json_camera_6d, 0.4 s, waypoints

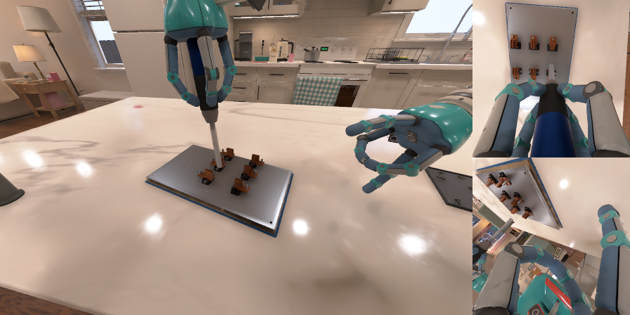R 207 10 258, -81 53 24, 12 56 -82, 0, tips 0 -5 110, 75 0 122, 0 6 110, -76 0 122. L -46 -97 253, 9 85 52, 39 45 -80, 23, tips 0 19 122, 18 0 122, 0 -18 122, -19 0 122. Base. Camera 262, 0 -83 -56
{"right": {"position": [0.207, 0.010, 0.258], "rotation": [0.572, 0.635, 0.519, 0.125, 0.558, -0.821], "gripper": 0.000, "thumb": [0.000, -0.005, 0.110], "index": [0.075, 0.000, 0.122], "middle": [0.000, 0.006, 0.110], "ring": [-0.076, 0.000, 0.122]}, "left": {"position": [-0.046, -0.097, 0.253], "rotation": [0.916, -0.278, 0.289, 0.391, 0.454, -0.801], "gripper": 0.023, "thumb": [0.000, 0.019, 0.122], "index": [0.018, 0.000, 0.122], "middle": [0.000, -0.018, 0.122], "ring": [-0.019, 0.000, 0.122]}, "base": [0.000, 0.000, 0.000]}

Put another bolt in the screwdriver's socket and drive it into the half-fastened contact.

{"right": {"position": [0.207, 0.011, 0.259], "rotation": [0.571, 0.641, 0.512, 0.123, 0.550, -0.826], "gripper": 0.000, "thumb": [0.000, -0.001, 0.107], "index": [0.075, 0.000, 0.122], "middle": [0.000, -0.002, 0.104], "ring": [-0.076, 0.000, 0.122]}, "left": {"position": [0.034, -0.130, 0.231], "rotation": [0.763, -0.528, 0.373, 0.529, 0.180, -0.829], "gripper": 0.009, "thumb": [0.000, -0.010, 0.101], "index": [-0.021, 0.000, 0.087], "middle": [0.000, 0.021, 0.088], "ring": [0.021, 0.000, 0.088]}, "base": [0.000, 0.000, -0.001]}
